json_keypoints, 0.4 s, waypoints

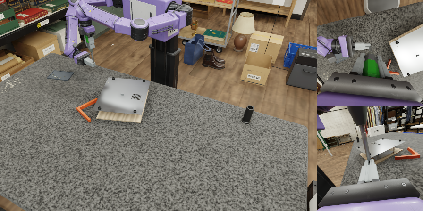R 424 -176 118, 0 99 -11, 100 0 0, 3. L 425 -165 253, -1 0 -100, 18 98 0, 33. Base. Camera 1252 941 919, -62 -45 -65, -60 80 1
{"right": {"points": [422.9, -295.2, 130.3, 412.1, -175.8, 117.6, 434.9, -175.9, 117.6]}, "left": {"points": [426.5, -165.6, 373.3, 429.7, -138.8, 253.4, 420.2, -191.3, 253.3]}, "base": [0.0, 0.0, 0.000]}

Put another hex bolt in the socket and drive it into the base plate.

{"right": {"points": [422.4, -294.6, 130.9, 407.2, -175.1, 118.4, 438.9, -175.3, 118.4]}, "left": {"points": [426.5, -165.3, 373.0, 428.2, -143.9, 253.0, 420.6, -186.4, 253.1]}, "base": [-0.1, 0.0, 0.000]}
